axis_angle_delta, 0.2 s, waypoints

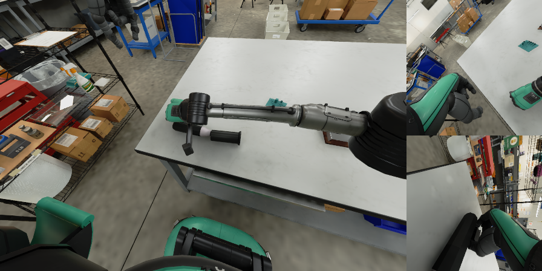R 501 226 18, 59 2 -81, -4 100 0, 12, tips 15 29 124, 15 68 125, 6 45 62, -10 43 56, -22 42 51. L 504 324 287, 0 0 -100, -96 27 0, 21, tips 15 -22 124, 15 -72 126, 6 -44 74, -10 -41 66, -22 -39 59. Base. Head 17 41. Camera 191 25 408, 53 22 -82, 28 -96 -8

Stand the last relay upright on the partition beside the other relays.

right position: 0.0 0.0 0.9; rotation: -0.13 0.44 -0.89 1.1; gripper: 0.0; thumb: 0.1 1.6 -0.5; index: 0.2 -1.5 -0.4; middle: 0.0 -0.1 0.1; ring: 0.0 0.0 0.0; little: 0.0 0.0 0.0
left position: 0.0 0.0 0.0; gripper: 2.0; thumb: 0.1 0.0 0.0; index: 0.0 0.0 0.0; middle: 0.0 0.0 0.0; ring: 0.0 0.0 -0.1; little: 0.0 0.0 0.0
base: 0.0 0.0 0.0
